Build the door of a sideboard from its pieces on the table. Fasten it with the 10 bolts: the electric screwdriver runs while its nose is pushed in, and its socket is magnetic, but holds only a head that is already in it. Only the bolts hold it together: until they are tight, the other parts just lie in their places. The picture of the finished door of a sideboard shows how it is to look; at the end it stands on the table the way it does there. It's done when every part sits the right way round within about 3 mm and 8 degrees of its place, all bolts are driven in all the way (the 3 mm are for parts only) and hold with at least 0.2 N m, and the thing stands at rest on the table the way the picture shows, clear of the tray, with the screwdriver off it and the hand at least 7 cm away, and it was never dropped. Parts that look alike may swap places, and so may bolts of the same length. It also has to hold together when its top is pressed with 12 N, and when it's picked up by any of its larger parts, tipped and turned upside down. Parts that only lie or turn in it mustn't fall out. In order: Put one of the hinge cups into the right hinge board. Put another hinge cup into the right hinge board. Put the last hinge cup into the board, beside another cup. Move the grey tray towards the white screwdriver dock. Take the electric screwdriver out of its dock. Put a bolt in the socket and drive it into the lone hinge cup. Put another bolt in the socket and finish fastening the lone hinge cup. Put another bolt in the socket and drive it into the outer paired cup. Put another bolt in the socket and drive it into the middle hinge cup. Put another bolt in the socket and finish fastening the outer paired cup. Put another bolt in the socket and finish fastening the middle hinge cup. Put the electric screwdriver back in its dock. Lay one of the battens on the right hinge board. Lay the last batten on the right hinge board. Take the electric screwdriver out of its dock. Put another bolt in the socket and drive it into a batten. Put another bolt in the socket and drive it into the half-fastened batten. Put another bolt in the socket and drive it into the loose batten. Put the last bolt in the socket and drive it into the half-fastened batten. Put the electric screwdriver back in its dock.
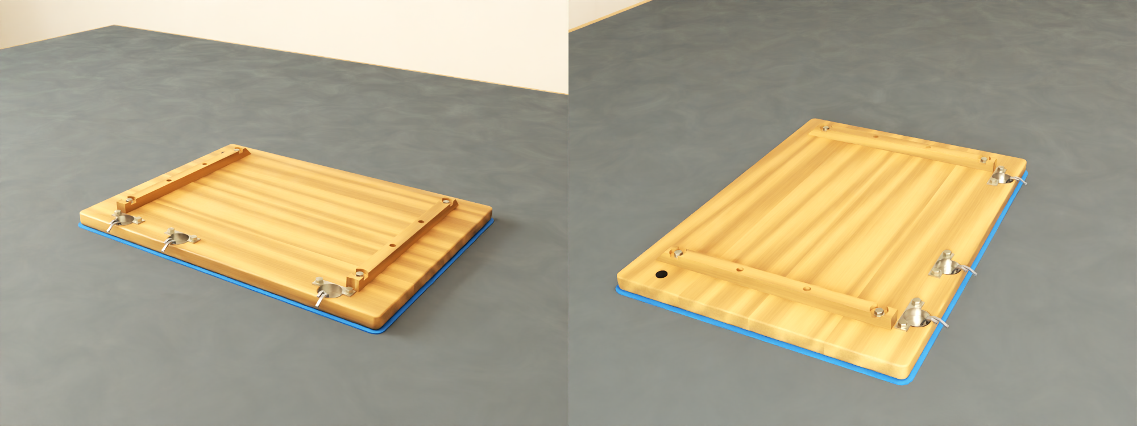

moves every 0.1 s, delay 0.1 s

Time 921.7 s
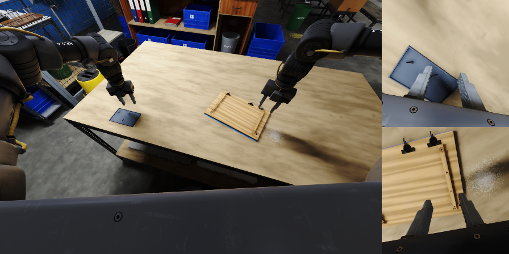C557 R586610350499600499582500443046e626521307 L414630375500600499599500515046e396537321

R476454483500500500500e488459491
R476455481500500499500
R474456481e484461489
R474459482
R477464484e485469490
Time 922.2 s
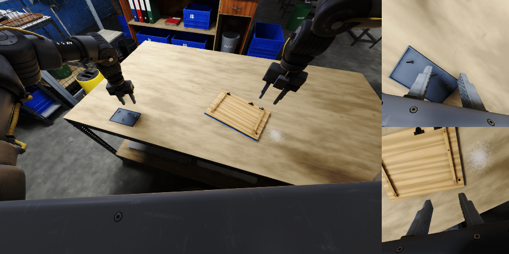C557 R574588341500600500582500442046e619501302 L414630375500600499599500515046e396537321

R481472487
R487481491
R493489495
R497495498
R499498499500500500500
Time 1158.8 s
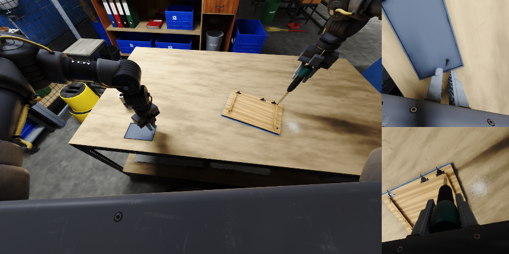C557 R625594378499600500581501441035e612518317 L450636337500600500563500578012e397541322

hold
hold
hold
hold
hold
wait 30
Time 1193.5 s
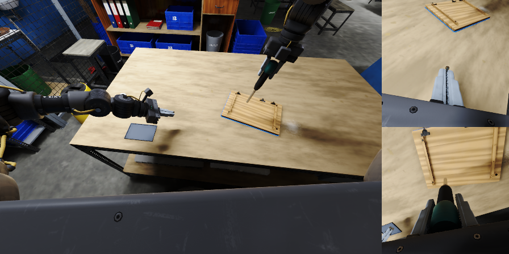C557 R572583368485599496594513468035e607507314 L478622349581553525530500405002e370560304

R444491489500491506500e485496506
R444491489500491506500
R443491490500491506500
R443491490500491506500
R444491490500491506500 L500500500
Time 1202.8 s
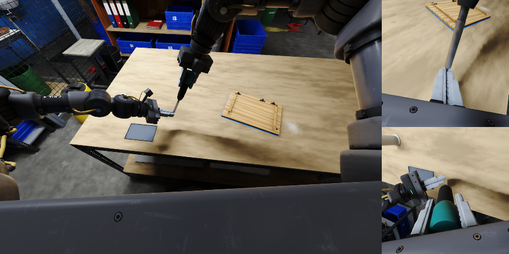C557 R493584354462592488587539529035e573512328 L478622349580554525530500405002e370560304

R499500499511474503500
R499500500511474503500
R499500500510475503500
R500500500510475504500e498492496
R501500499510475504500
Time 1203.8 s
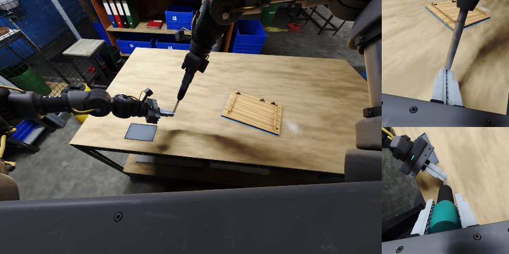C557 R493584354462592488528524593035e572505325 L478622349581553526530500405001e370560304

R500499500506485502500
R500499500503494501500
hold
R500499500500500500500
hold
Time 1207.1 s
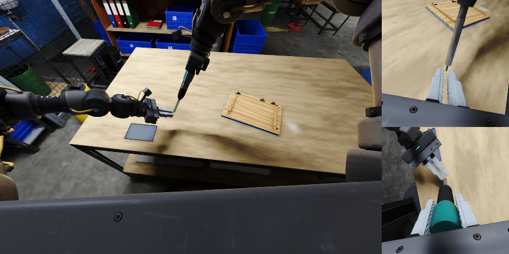C557 R494582354462592488510517598035e572503324 L476621348581553526530500405009e368559302

R520492499498506498500 L483494494491494503500
R531495497497510496500 L476494492485490506500
R542498496496514495500 L469495490479486508500
R551501494495518493500 L463494487474481510500
R556503493495520493500e537494487 L459494485471477511500
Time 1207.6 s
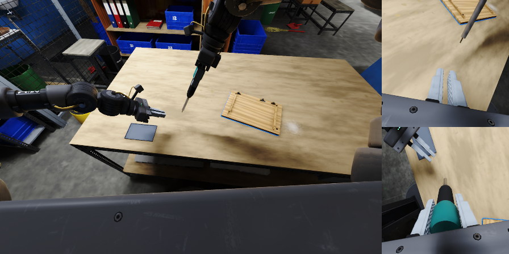C557 R505580353466593489524520595035e580501321 L466618345573563524543484411009e364552299

R557504492495521492500 L456494484471473513500
R557504492495521492500 L455494484472471514500e499466495
R557504493496521493500 L455494484474470515500
R558504494496521493500 L455494484476469515500
R558504493497521493500 L455494484479468516500
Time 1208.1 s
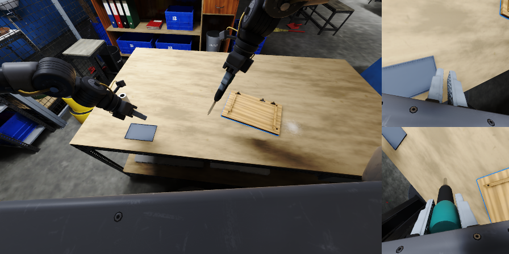C557 R536583349475597493561521576035e603500312 L442615337545588515584464460009e361535294

R557504493497521493500 L455493484481467517500e506474500
R556504492497522493500 L454492484484466517500
R556504492498522493500e532509483 L456491485486467517500
R557504492498522493500 L462492486489470516500
R556504493499522494500 L470493489492476514500
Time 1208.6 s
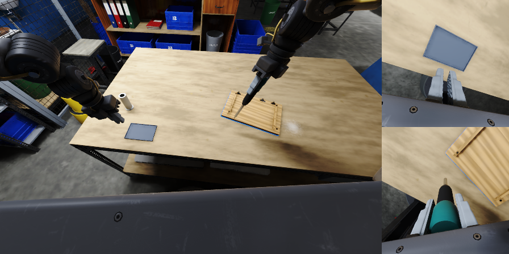C557 R565585346485599496587515547035e620503303 L420611329513599505597486521009e363524293

R557504493499522494500 L478496492494483510500
R555503493499522493500 L486497496497490506500
R555503493500522493500
R553504494501521494500e521507479
R549506494501519495500
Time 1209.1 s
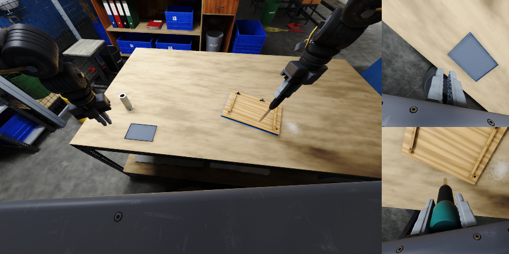C557 R593588342495600499599505510035e633508292 L412610327500600500591500542009e364522294

R540508496500515496500 L500500499500500501500
R527511498500510497500
R515511500500506498500
R506510500
R502507500
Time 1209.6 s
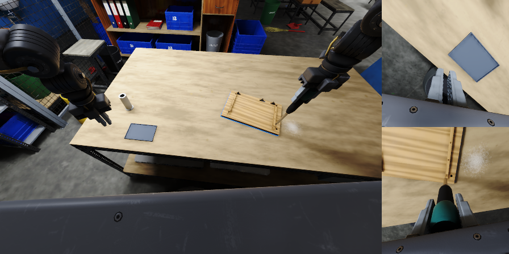C557 R608593341500600500600500490035e637512288 L412610326499600500591501542009e364522294

R500504500
R500502500
hold
hold
hold
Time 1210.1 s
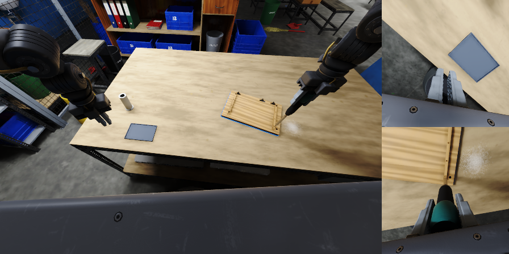C557 R608596341500600500600500490035e638513289 L412610326500600500591500542009e364522294

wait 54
R500499500
R500502501
R500504501
R500506501
R500506501
R500505500
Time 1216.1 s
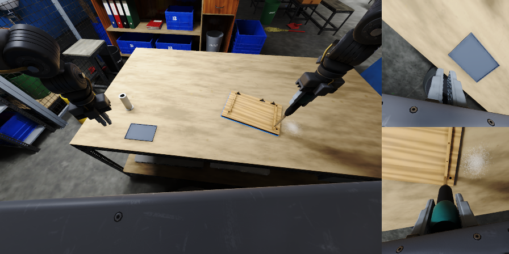C557 R608598341500600500600500490035e638514290 L412610326500600500591500542009e365522294

R500504500
R500503499
hold
hold
hold
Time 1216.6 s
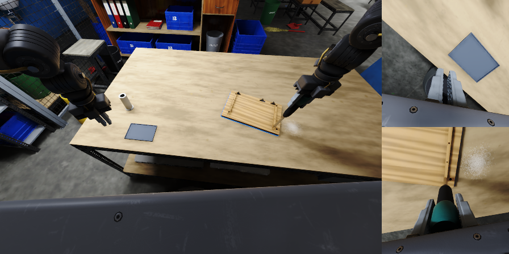C557 R609600341500600500600500490035e638515290 L412610326500600500591500542009e365522294

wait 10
R500500500
hold
R500501500
R500502500
R500503499
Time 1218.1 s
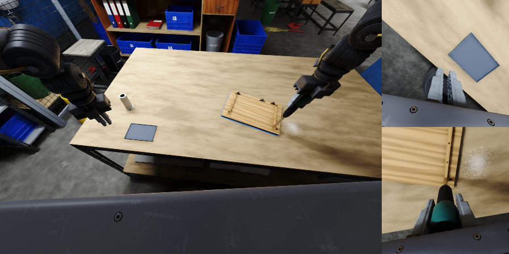C557 R609600341500600500600500490035e638516290 L412610326500600500591500542009e365522294

R499503499
R499503499
R500505500
R500506500e499500501
R500505500500501500500
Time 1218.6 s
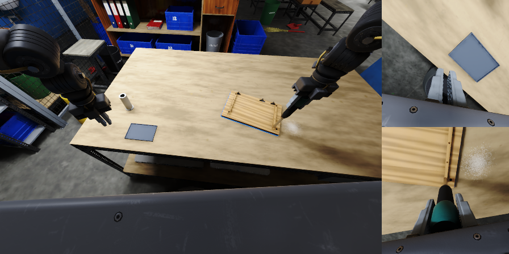C557 R609602342500600500600500490035e638516291 L412610326500600500591500542009e365522294

hold
hold
hold
hold
R501503500
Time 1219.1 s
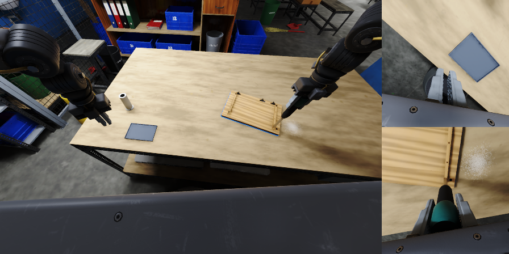C557 R608602342500600501599500489035e638516291 L412610326500600500591500542009e365522294

hold
hold
hold
hold
R501504500
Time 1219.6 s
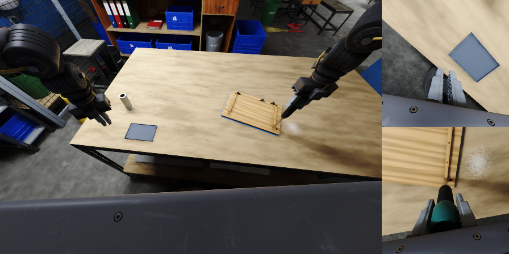C557 R608602342500600500599500489035e638516291 L412610326500600500591500542009e365522294

hold
hold
hold
R500504500
hold
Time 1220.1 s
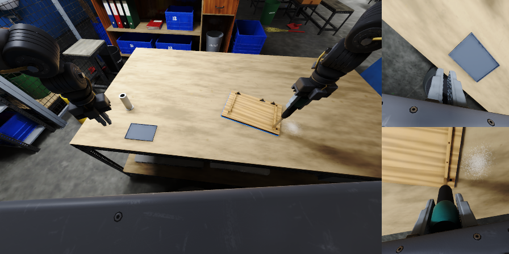C557 R609602342500600500599500489035e638516291 L412610326500600500591500542009e365522294

hold
R501504500
hold
hold
hold
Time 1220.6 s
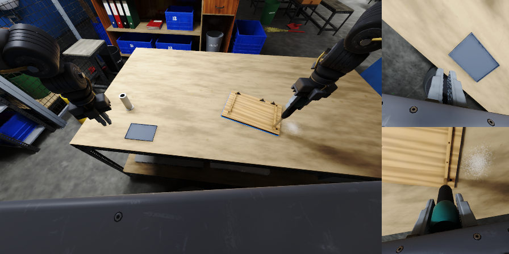C557 R609602342500600500599500489035e638516291 L412610326500600500591500542009e365522294

R500504499
hold
hold
R501504500
hold
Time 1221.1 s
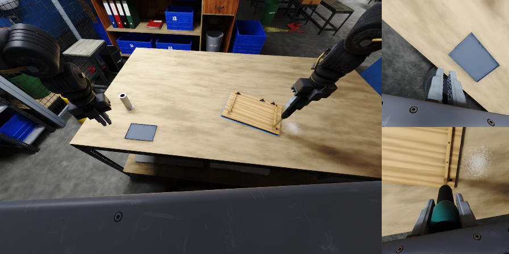C557 R608603342501600501599500489035e638516291 L412610326500600500591500542009e365522294

hold
hold
hold
R500505500
hold
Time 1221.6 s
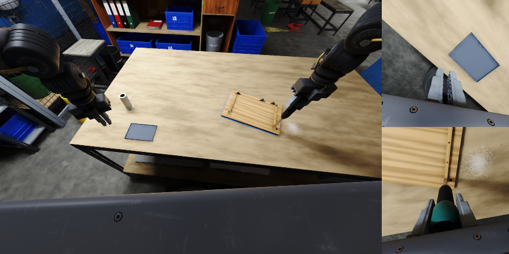C557 R609603342500600501599500489035e638516291 L412610326500600500591500542009e365522294

hold
hold
hold
R501503499
hold
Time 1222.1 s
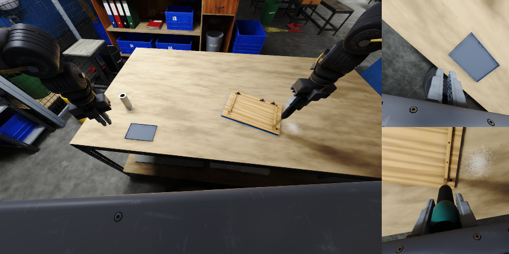C557 R608603342501600500599500489035e638516291 L412610326500600500591500542009e365522294

hold
hold
hold
hold
hold
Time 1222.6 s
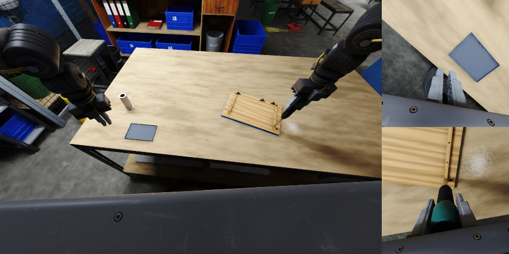C557 R609603342500600501599500490035e638516291 L412610326500600500591500542009e365522294

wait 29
R500501500
R500499500
R501496500
R501494499
R500490499
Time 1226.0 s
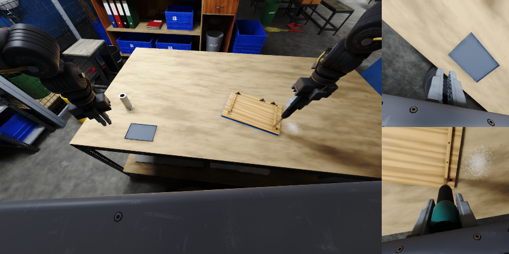C557 R608602341500600500599500489035e638516290 L412610326500600500591501542009e364522294

R500486499
R499485499
R499485500
R500485500
R500486500
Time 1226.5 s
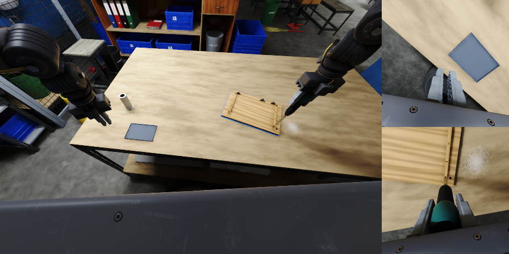C557 R608596341500600501599500489035e638513289 L412610326500600500591500542009e365522294

R500488500
R500490500
L500500500
hold
hold
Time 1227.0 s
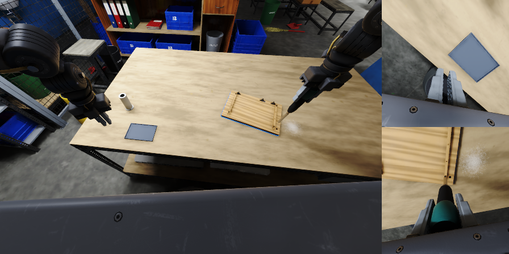C557 R609592341500600501599500489035e637511288 L412610326500600500591500542009e365522294

hold
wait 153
R498499501500499500500 L499500499 B500500504
R495499504 L496500497500499500500 B500500512
R489498509500497500500 L490500492500497500500 B500500523
R482498513500496500500e485492515 L484500488500496499500 B500500533
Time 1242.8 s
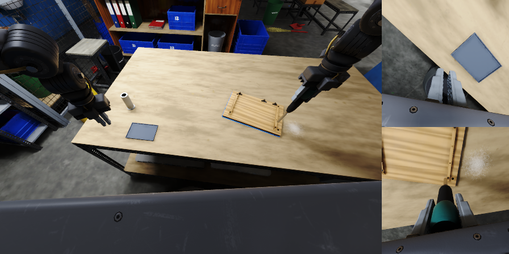C557 R606592343500600500600500491035e635511290 L410609325499600500590501544009e362522292

R478497516500496500500 L482500485500495499500 B500500542
R478498516500496500500 L482500485500496500500e487500482 B500500550
R479498515500495500500 L484500485500496500500 B500500559
R481499514501495500500 L486500485500496500500 B500500566
R482498513501496500500 L487500485500496500500 B500500572
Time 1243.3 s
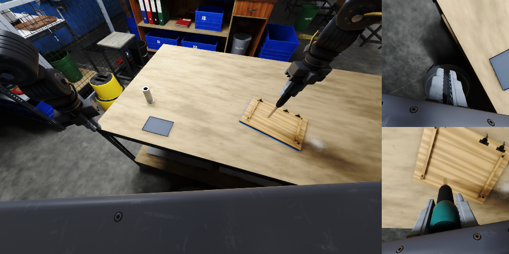C557 R597592351500600500600500499035e626508299 L402609318500600500586500550009e356523283

R483498510500497500500 L487500487500496500500 B500500576
R485498509500497500500 L490500490500497500500 B500500581
R489499507 L492500492500498500500 B500500582
R492498505501498500500 L495499493 B500500584
R496499502 L497499495500499500500 B500500584
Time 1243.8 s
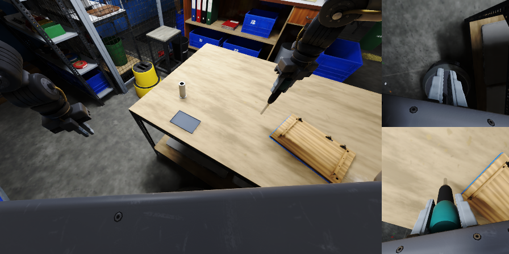C557 R590592355500600500600500504035e622507304 L398610313500600500584500554009e352525277

B500500582
R501499498 L500500500 B500500578
R505499496500501500500 L503500503 B500500574
R508499495500502500500 L506499505500501500500 B500500570
R510498493500502500500 L507499507500502500500 B500500563
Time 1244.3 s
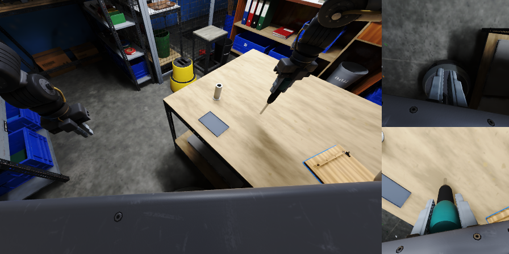C557 R591592355500600501600500504035e624507300 L398610313500600500584500554009e354525281

R512498491500503500500 L509500509500503500500 B500500556
R515499489500503500500 L511500511500503501500 B500500548
R518499487500504500500 L513499512500504501500 B500500539
R520499485500504500500 L515499513500504500500 B500500529
R521499484500505500500e516501482 L517500514500505500500 B500500518
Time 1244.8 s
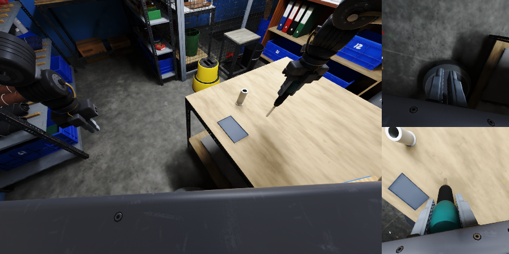C557 R599592349500600501600500497035e629509297 L404610319500600500587500549009e358523285

R522499482500505500500 L518500516500505500500
R522499482500505500500 L517499516500505500500
R518500485499504500500 L515499512500504500500
R511499491 L510499507
R504498495500501500500 L503500503
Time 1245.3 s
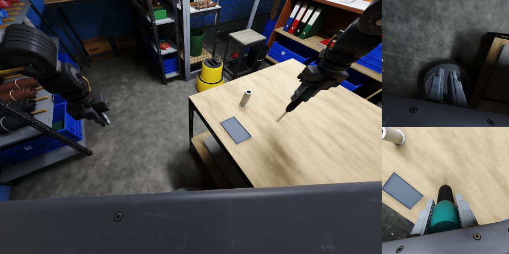C557 R607592342500600500600500490035e635510290 L411609326499600499590501543009e363522293

L500501502e502496501
hold
L501500500500501500500
hold
R500499500
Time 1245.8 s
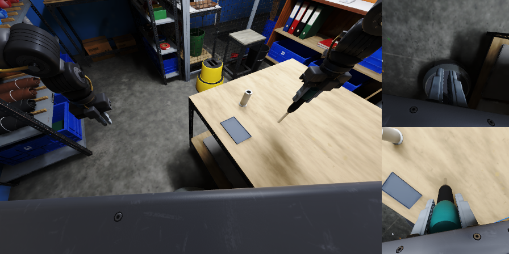C557 R608592341500600501599500490035e637511288 L412610327500600499591501542009e365521294

R499499500 L498500499
L499500500
L500500500
R500498499
hold
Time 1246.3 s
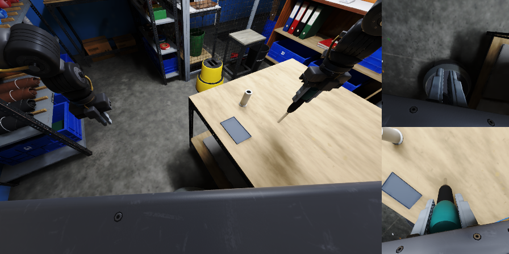C557 R608592341500600501599500490035e637511288 L412610327500600499591501542009e365521294

hold
hold
R500499500
hold
hold
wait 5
